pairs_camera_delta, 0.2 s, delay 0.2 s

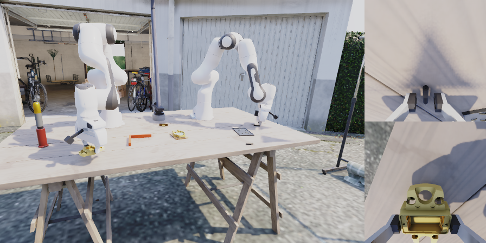R -414 121 959, -2 96 27, -81 -17 56, 68. L 568 9 1539, -16 94 31, -28 26 -93, 26. Camera 448, 2 -96 -28

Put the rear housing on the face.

R: position x=+68 y=-44 z=+49 rotation rx=+0.4 ry=-10.9 rz=-3.0 grip=-10 | L: position x=+0 y=+0 z=+0 rotation rx=+0.1 ry=+0.0 rz=+0.0
